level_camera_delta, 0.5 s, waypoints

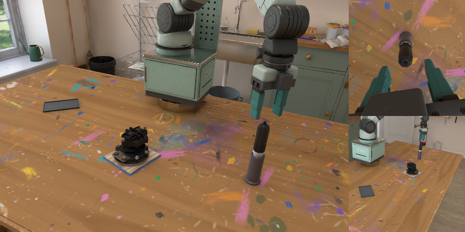R 250 313 631, 0 100 0, -94 0 -33, 58. Camera 545, 2 47 88, 100 -3 0

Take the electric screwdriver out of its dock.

R502527502500528500500
